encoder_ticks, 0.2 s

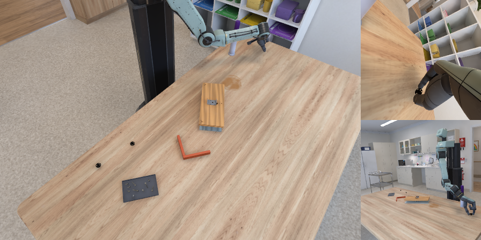R joints -68 28 71 37 -70 -97, 222 670 31, 21 44 -87, -88 46 3, 9, tips 20 36 149, 21 75 150, 8 53 86, -13 49 76. Torso joints 604. Base. Camera 1158 -508 945, -55 30 -78, 48 88 0
1271,2367,2861,2472,1251,941,9,20,36,149,21,75,150,8,53,86,-13,49,76,604,0,0,2048

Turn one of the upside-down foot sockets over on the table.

1285,2345,2870,2527,1270,811,6,20,38,148,21,73,150,8,52,86,-13,49,77,604,0,0,2048
